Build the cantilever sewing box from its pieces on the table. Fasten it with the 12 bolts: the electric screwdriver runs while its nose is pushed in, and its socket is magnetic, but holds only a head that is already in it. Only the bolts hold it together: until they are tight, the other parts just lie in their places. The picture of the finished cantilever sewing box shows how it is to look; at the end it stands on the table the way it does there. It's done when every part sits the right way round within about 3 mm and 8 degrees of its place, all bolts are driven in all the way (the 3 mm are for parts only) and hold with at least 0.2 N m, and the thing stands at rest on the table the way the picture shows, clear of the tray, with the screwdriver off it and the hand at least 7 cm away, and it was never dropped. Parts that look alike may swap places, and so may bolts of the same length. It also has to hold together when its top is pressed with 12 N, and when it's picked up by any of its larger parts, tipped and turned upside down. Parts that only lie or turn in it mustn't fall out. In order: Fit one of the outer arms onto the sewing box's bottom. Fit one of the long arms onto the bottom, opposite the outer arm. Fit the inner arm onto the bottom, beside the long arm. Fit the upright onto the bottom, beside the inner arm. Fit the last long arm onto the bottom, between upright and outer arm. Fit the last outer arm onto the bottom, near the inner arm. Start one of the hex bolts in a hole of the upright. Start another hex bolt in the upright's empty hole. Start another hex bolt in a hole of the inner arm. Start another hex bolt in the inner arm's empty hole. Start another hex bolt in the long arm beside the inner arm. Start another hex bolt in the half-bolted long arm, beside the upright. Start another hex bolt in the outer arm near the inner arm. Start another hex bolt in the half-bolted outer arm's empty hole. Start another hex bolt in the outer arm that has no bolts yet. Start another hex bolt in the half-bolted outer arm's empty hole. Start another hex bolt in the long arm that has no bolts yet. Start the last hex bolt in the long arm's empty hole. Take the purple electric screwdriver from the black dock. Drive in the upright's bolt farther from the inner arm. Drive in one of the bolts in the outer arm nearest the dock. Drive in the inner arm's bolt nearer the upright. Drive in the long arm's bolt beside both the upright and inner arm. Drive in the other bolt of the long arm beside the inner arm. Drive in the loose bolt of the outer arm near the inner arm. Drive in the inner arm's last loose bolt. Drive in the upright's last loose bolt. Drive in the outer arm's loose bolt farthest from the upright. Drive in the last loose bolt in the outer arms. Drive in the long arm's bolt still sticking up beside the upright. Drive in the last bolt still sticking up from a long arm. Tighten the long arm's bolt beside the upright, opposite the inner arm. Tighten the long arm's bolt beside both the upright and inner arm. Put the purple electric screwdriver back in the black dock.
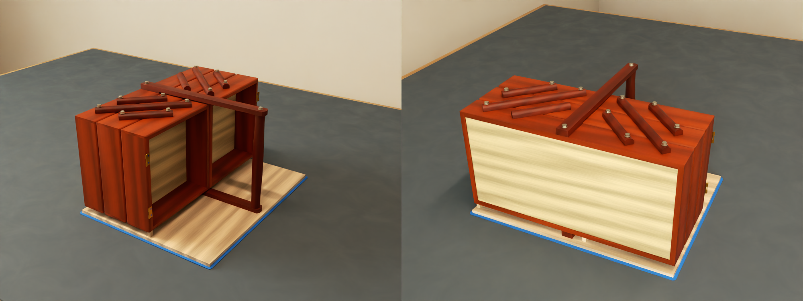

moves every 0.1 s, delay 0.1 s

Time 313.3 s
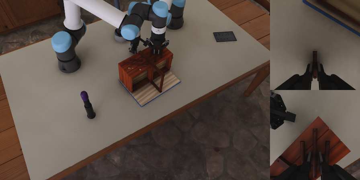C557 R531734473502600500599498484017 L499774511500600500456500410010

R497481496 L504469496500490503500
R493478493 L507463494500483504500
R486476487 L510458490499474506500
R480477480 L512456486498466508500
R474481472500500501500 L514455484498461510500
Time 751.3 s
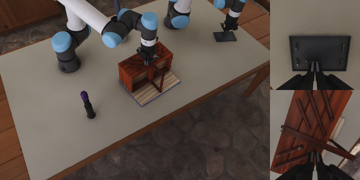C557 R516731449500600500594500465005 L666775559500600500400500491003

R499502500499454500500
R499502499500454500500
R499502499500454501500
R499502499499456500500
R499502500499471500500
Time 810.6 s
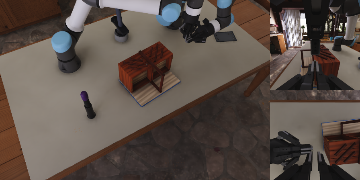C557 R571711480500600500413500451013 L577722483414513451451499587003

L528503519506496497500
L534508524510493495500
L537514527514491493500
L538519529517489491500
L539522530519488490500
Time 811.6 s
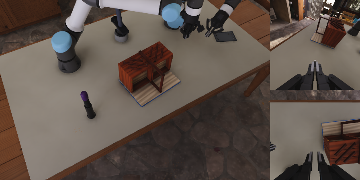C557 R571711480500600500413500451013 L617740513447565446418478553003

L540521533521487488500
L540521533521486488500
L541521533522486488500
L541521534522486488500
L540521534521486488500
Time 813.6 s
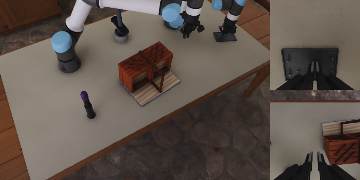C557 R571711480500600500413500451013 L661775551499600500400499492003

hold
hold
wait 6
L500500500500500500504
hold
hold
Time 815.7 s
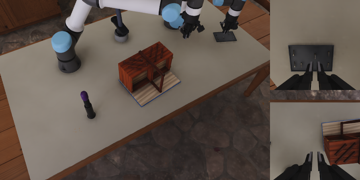C557 R571711480500600500413500451013 L661765552500600500400500492010

L500491500
L499495500
hold
hold
hold
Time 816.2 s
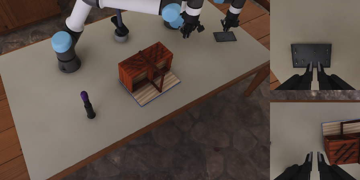C557 R571711480500600500413500451013 L661763552500600500400500492010

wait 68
L500502500
L500504500
L500509499
L501516499
L501520499
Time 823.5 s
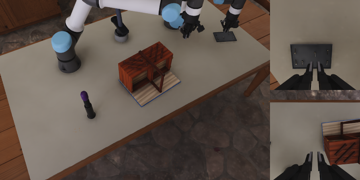C557 R571711480500600500413500451013 L661766551499600500400499492010

L500520499
L500516499
L500512500
L500507500
L500505500
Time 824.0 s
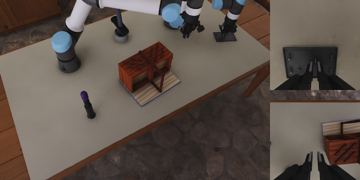C557 R571711480500600500413500451013 L661774551499600500400499492010

L500503500
hold
hold
L500500500500500500497
hold
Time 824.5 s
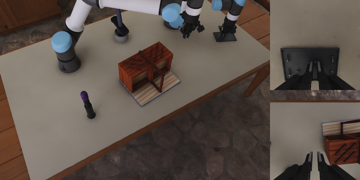C557 R571711480500600500413500451013 L661775551500600500400500492009

hold
hold
hold
hold
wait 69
R501499500 L500498500
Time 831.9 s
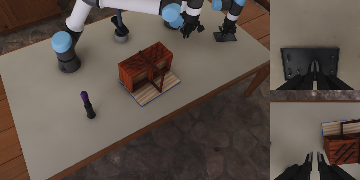C557 R571711480500600500413500451013 L661775551499600500400499492003

L500495499
R501501501 L499489499
R501503501 L497484498499501500500
R501504500 L492479493496503502500
R501503500 L485477487494504504500
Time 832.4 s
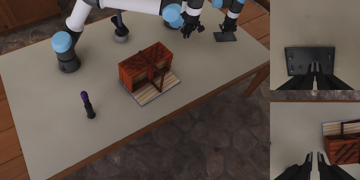C557 R571712480500600500413500451013 L659769549499600498400498494003

R501503500 L478477481490506506500
R501503501 L471478475487509507500
R500502500 L465479471484511508500
L462480468482512510500
L461481467482513511500
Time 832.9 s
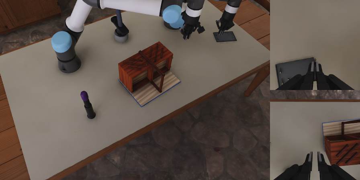C557 R572713480500600500413500451013 L641756534482594473402485515003

L461480467482513510500
L460480468482512510500
L460481468481512511500
L461481468481512511500
L460480468481513511500
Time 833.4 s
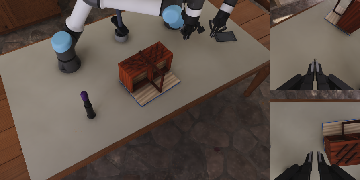C557 R572713480500600500413500451013 L622747519460579453411479540003

L459480468482513510500
L459480467482512510500
L460480468482512511500
L459480468481513511500
L460480469481512511500
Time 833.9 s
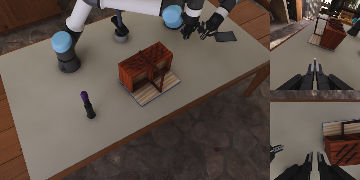C557 R572713480500600500413500451013 L597735500434550444429483568003

L461480470481512511500
L462481470482512510500
L463482470482512510500
L468484474484510509500
L474487479487508508500
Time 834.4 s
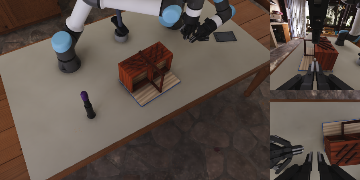C557 R572713480500600500413500451013 L579726486418523448445494584003

L482491485491506506500
L489495491494504504500
L494497496
L498499498498500502500
L500500499499500501500
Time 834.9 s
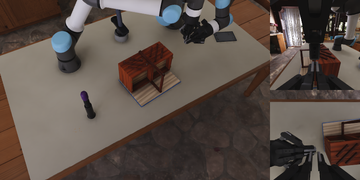C557 R572713480500600500413500451013 L574722481414514451451500587003

hold
hold
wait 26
R500501500
R500502500
R499504500
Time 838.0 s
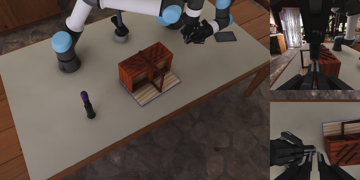C557 R572713480500600500413500451013 L574723481414513451451500587003

R499505500
R499505500
R500504500
R500503499
R500502500
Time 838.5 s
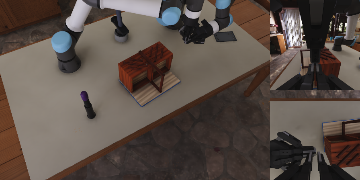C557 R571716480500600500413500451013 L574723481414513451451500587003

R500501500
hold
hold
R500501500500500500487
hold
hold
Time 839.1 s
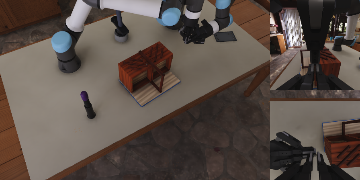C557 R571716480500600500413500451005 L574723481414513451451500587004

L500500500500500500495
hold
hold
hold
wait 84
L500500500500500500514
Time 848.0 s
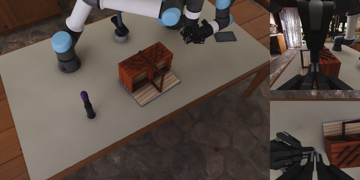C557 R571716480500600500413500451005 L574723481414513452451500587002

L500500500500500500508
hold
hold
hold
R499499499 L503500502
R497499498 L506499504
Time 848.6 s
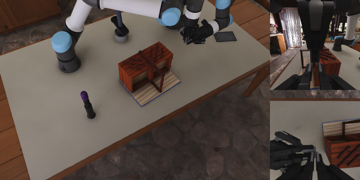C557 R571716480500600500413500451005 L574723481414513452451500587014

R491499495 L511499506
R483500492 L517499510502499499496
R474501488 L525502516505497498500
R467502485 L530504520507495496500
R459503482 L535509525510493494500
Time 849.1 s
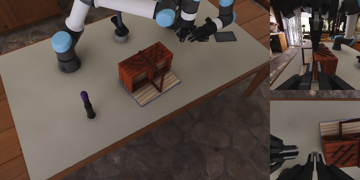C557 R562716476500600500413500451005 L583723487416517449448497585010

R454503479 L536512528514491493500
R451503478 L537515529516490492500
R450503478 L538517531517489491500
R451504479 L538518531518489490500
R452505479 L539518532518489490500
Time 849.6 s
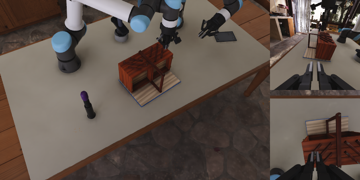C557 R537718464501600500413501451005 L603730503430542443432484572010

R452505479 L539517532518488490500
R452505478 L540517532518488490500
R452504478 L539517532518489490500
R452504478 L540517532519488490500
R455504479 L539516531518488490500
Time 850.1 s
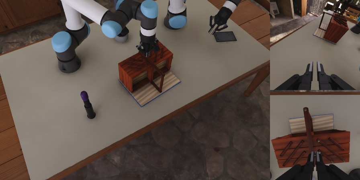C557 R510721453501600501413501451005 L625740520451569447416477549010

R458505481 L540516532518488490500
R466507485499500501500 L540517533518488490500
R476509488 L539516534519488490500
R486510492 L539516534519488490500
R493509496 L540516533518488489500
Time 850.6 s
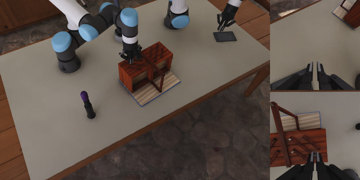C557 R492725445500600500413500451005 L646748538474590465404481522010

R497506499 L539517533518489490500
R500503500 L538517533518489490500
L535518530516489491500
L530517525514491492500
L523515518511493493500
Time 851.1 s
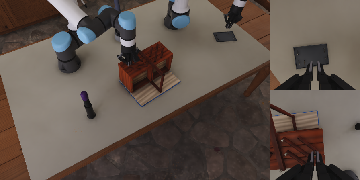C557 R491727444500600500413500451005 L667758556494600493400494496010

L517513513508495495500
L509510507505498497500
L504507502
hold
hold
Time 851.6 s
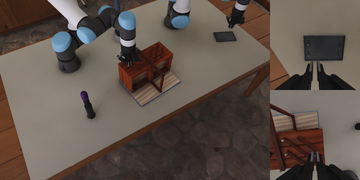C557 R491727444500600500413500451005 L672763560499600500400499492010

L500500500
hold
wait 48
L500501500
R499501499 L500504500
R499502499 L500510500
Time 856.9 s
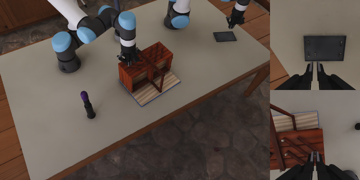C557 R491727444500600500413500451005 L672764560500600500400500492010

R500503500 L501516501
L501519501
R500502500 L500519500
L500516500500499499500
R500501500 L500511500
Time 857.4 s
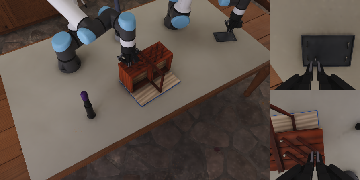C557 R491729444500600500413500451005 L672773560500600501400500491010

R500501500 L500507500
L500504500
R500501500 L499503500
R500501500
R500501500
